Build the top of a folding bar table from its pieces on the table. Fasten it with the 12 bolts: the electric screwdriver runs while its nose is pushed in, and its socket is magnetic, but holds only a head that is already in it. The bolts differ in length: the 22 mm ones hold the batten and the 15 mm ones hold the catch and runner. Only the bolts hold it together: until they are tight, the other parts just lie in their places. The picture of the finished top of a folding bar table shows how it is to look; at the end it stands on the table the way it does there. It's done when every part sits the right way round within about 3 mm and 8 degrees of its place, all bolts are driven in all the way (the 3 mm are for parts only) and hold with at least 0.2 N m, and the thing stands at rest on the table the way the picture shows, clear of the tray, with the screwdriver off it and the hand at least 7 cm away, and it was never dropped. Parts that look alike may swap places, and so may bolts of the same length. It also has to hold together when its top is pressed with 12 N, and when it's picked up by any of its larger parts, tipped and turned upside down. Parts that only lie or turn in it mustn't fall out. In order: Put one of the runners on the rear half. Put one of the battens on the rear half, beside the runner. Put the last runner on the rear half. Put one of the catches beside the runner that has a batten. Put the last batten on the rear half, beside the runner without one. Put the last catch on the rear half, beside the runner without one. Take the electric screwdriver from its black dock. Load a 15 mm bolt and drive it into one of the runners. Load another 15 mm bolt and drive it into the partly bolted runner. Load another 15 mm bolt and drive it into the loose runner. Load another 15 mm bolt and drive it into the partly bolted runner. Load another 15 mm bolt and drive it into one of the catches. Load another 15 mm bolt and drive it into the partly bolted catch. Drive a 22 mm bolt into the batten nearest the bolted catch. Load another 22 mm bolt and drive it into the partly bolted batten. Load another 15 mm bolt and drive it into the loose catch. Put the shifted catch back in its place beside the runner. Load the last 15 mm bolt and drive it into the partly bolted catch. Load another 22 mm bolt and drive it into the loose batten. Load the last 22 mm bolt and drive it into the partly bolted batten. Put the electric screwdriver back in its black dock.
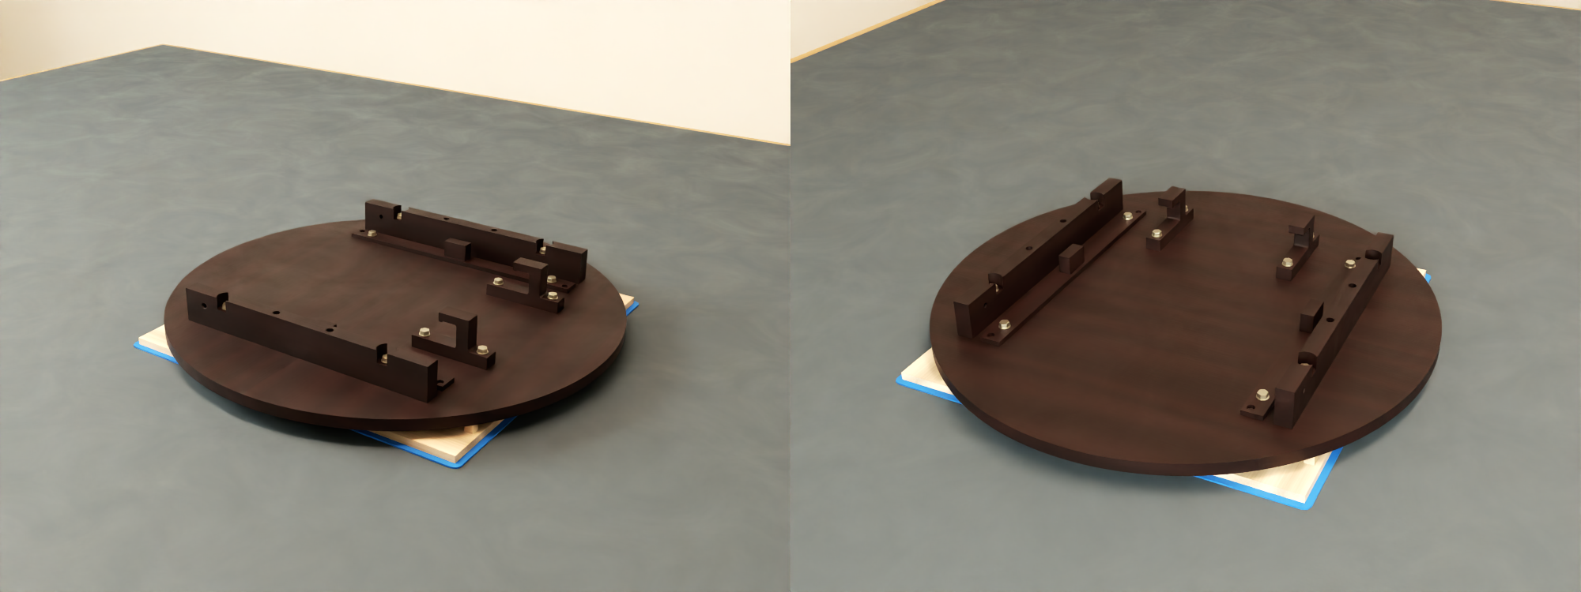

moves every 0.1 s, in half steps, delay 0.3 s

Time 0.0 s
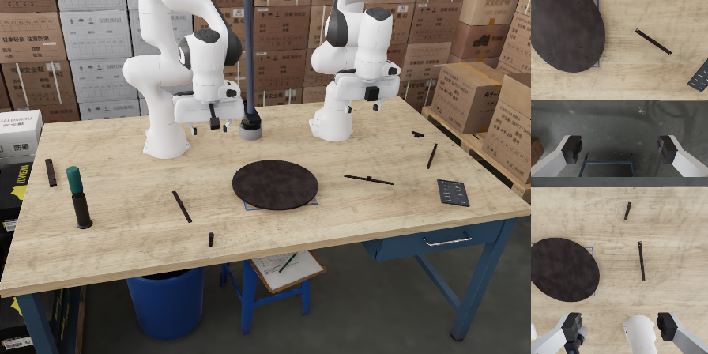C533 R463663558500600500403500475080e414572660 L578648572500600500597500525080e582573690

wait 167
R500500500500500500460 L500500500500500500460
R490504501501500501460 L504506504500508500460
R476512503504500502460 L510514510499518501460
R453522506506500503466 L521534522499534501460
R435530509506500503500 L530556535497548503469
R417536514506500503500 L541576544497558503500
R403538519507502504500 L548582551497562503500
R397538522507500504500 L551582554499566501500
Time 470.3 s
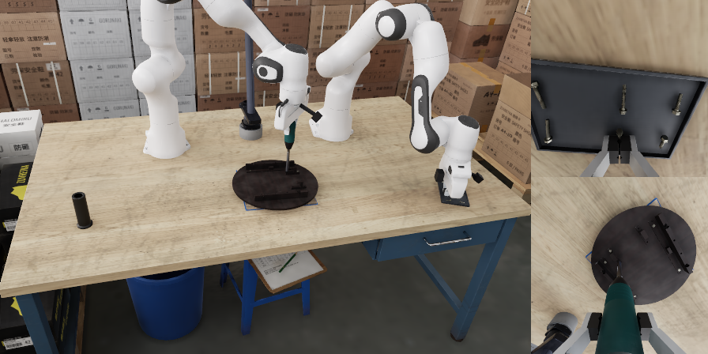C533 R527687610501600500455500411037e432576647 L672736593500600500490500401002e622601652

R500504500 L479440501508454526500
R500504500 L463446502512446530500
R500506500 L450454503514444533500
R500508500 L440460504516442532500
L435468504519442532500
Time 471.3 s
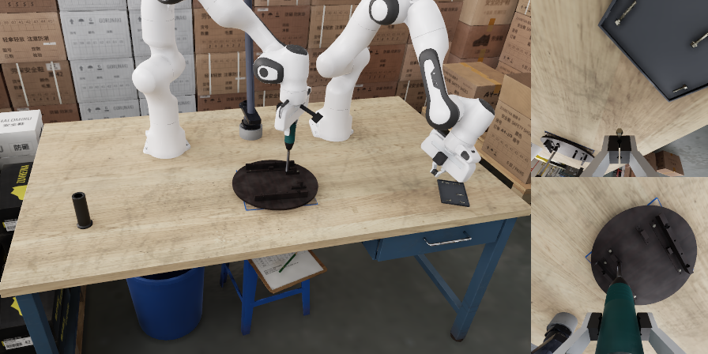C533 R528687610500600500455500411037e432576646 L655716594462592503555525420002e616591661

L431494499533448529500
R500506503 L428496499534450528500
L426496500537452528500
L429494501540454528500
R499506499 L434492499540454528500
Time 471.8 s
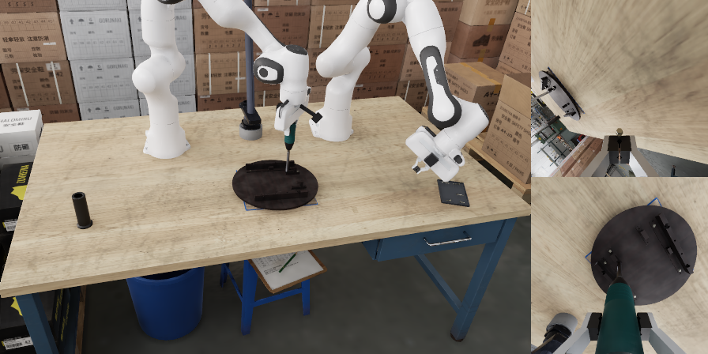C533 R528687610500600500455500411037e432576647 L637713594439579502574558465002e614590661

L432492498543456528500
L432492498543458528500
L431490496544460530500
L431490496546462528500
L428492496547464530500
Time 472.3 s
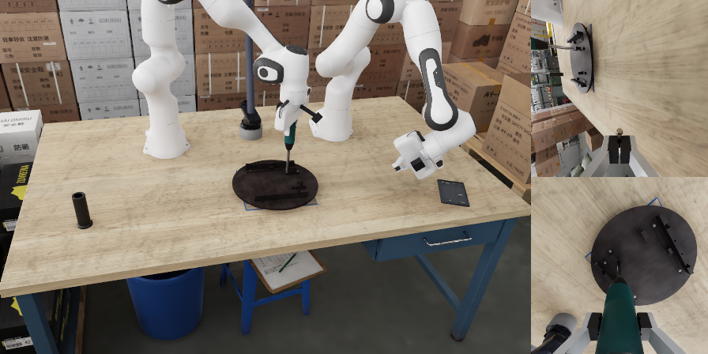C533 R528688610500600500455500411037e432576646 L619712594421562497560577521002e613590660

R499506501 L426494500547466530500
L428492502550468530500
L428488502550470530500
L429484503550472533500
R499506501 L429484503550472533500
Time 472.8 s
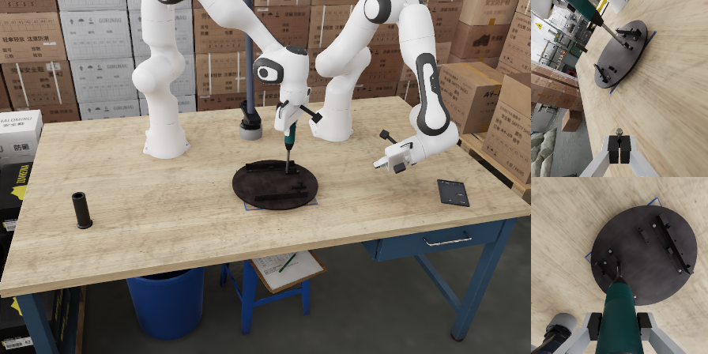C533 R528688610500600500455500411037e432576646 L600710593410542490524569568002e611590658

L426486503551476534500
R500506500 L431488502548480531500
R500506500 L448492503540484528500
L466494502532488522500
R499506501 L480496502522492515500
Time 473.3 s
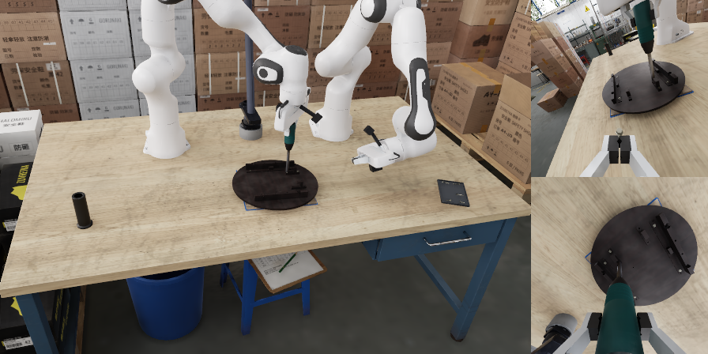C533 R528688610500600500455500411037e432576646 L581706594404522480487530595002e608590657

R499506501 L492496500512496510500
R500506500 L499498499505498506500
hold
R500508500
hold
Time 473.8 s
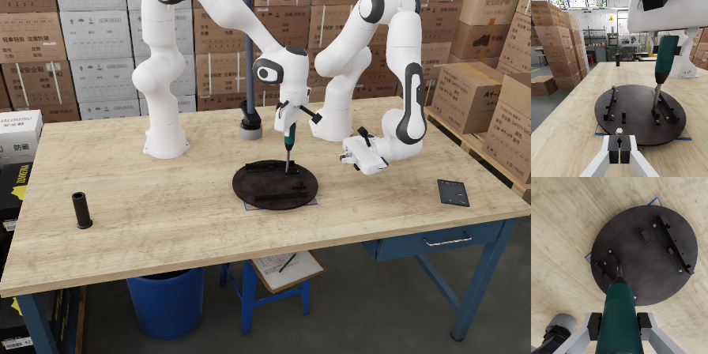C533 R528688610500600500455500411037e433576646 L572704594404510475475501597002e608590656

hold
R499506499
hold
R497508500
hold
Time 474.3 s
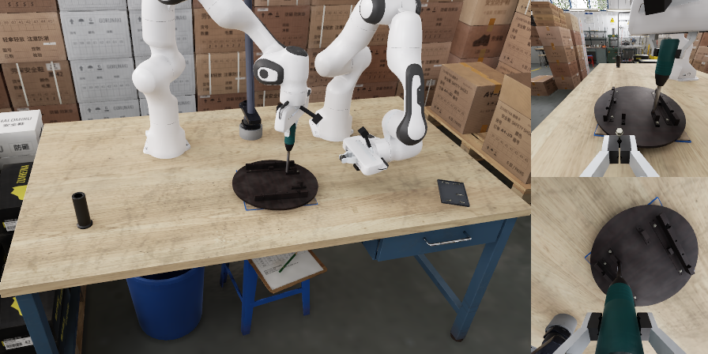C533 R528689610500600500455500411037e433576646 L572704594404509475475500597002e608591656

hold
hold
R499506501
hold
hold
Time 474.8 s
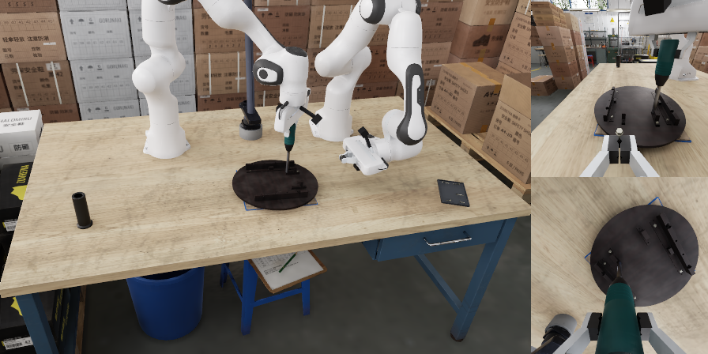C533 R528689610500600500455500411037e433576646 L572704594404509475475500597002e608591656

R499508499
hold
hold
hold
hold
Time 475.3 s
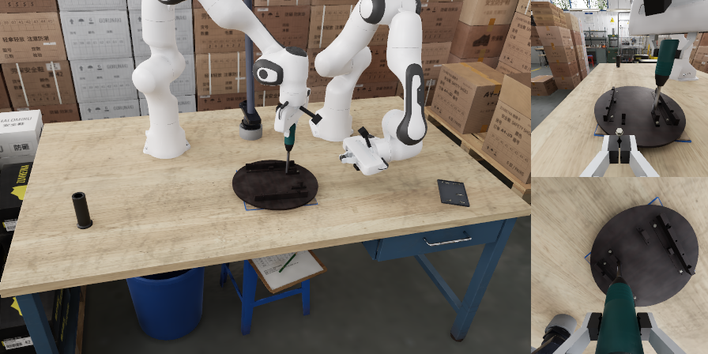C533 R528689610500600500455500411037e433576646 L572704594404509475475500597002e608591656

hold
hold
hold
hold
hold
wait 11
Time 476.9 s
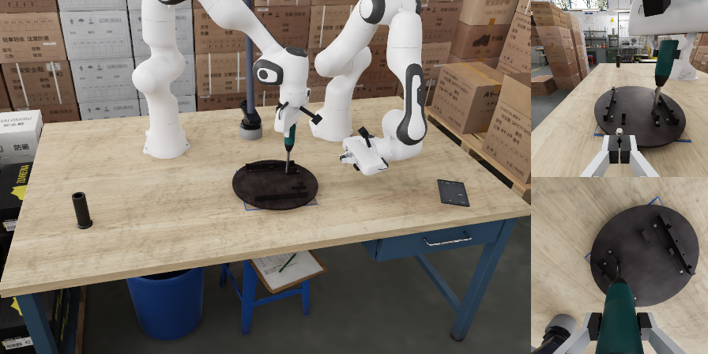C533 R528689610500600500455500411037e433576646 L572704594404509475475500597002e608591656

hold
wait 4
R499496501
R500478503
R501458501
R506436500
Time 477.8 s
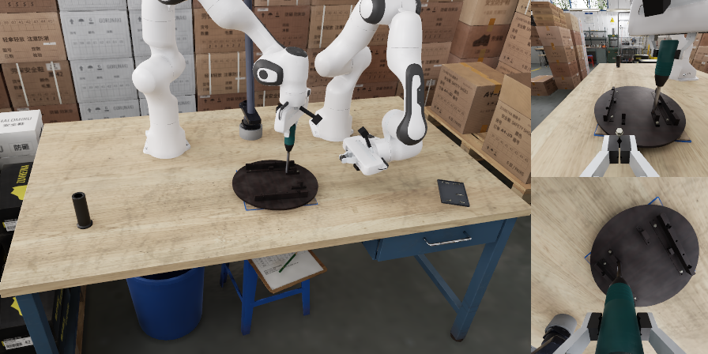C533 R528689610500600500455500411037e433576646 L572704594404509475475500597002e608591656

R527422494499498499500
R556422486496496498500
R579428479
R587432473497498500500
R587436470
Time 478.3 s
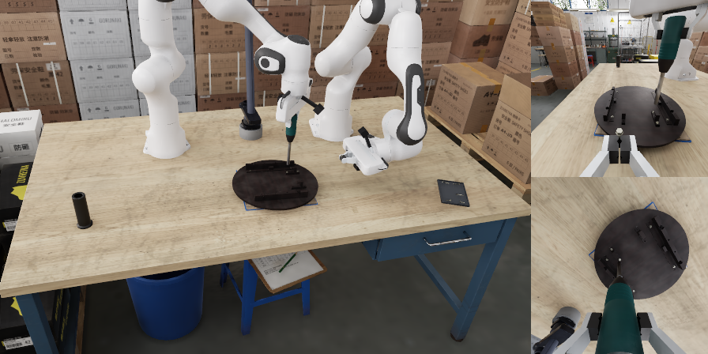C533 R529678610500600500455500411037e429575648 L572704594404509475475500597002e608591656

R587436470e558524489
R586436469
R585434467500502497500
R580442463501504499500
R575456466503504500500
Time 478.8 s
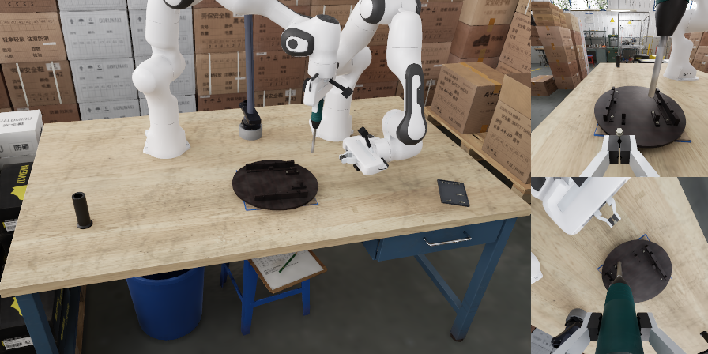C533 R551660603500600498457498410037e441580644 L572704594404510475475500597002e608591656

R557480474503502500500
R536504486
R516516493
R504516499
R499506499
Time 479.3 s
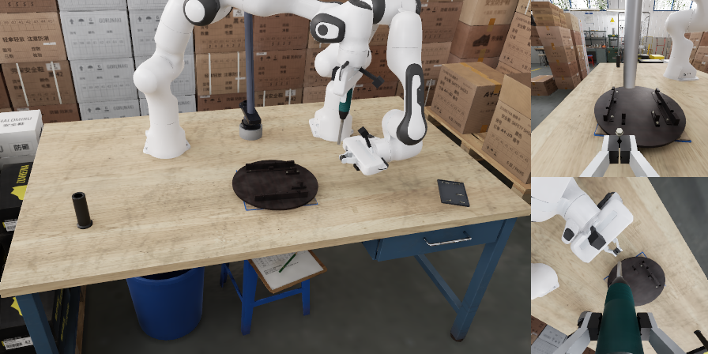C533 R570648595499600500455500411037e458591638 L572704594404510475475500597002e608591656

hold
R500498500
hold
hold
hold
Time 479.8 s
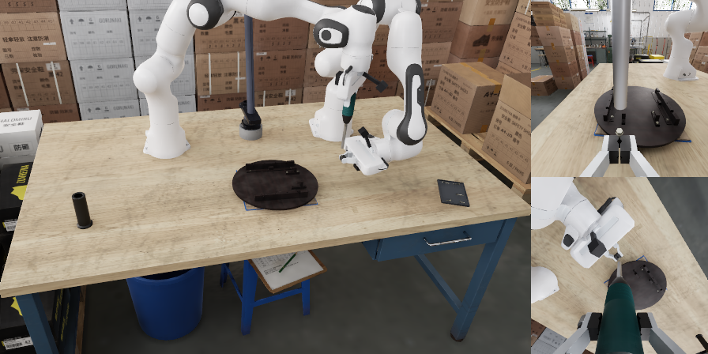C533 R572651594500600500455500411037e460593638 L572704594404509475475500597002e608591656

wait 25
R500500500
R501510499
R501522499
R500528500
R500526500
R500518500
R500512500 L500498500
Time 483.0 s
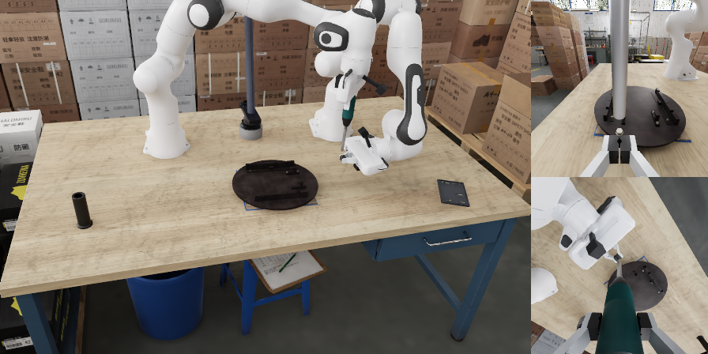C533 R572655594500600500455500411037e461593638 L572704594404509475475500597002e608591656

R500504500500502500500
R500502497500504500500
R499502499500512500500
R500502500500520500500
R500502503500530500500
